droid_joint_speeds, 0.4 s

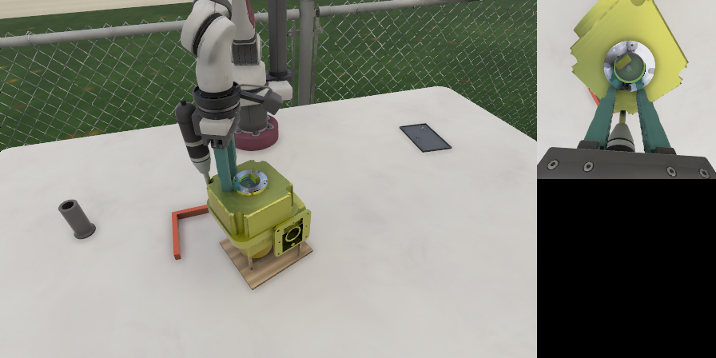R joints 14 33 79 -25 82 75, 443 -115 207, -1 -1 -100, 92 -38 -1, 29. Camera 866 -125 561, -74 15 -65, 22 97 -4

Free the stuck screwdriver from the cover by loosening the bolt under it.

[0.00, 0.00, 0.00, 0.00, 0.00, 0.00, 0.67]
